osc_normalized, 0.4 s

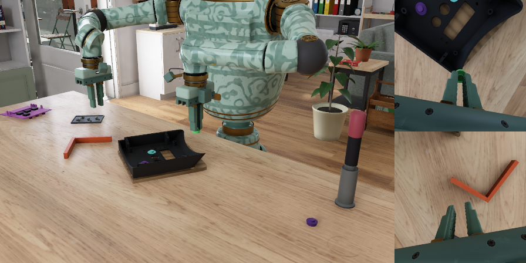R 496 -224 894, 0 0 -100, 100 -1 0, 18. L 434 156 888, -1 0 -100, -100 1 1, 11. Base. Camera 1225 846 1284, -70 -61 -37, -65 76 0

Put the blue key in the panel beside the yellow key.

[0.000, 0.000, 0.000, 0.000, 0.000, 0.000, 0.67, 0.262, -0.476, -0.166, 0.000, 0.000, 0.000, 1.00, 0.000, 0.000, 0.000]
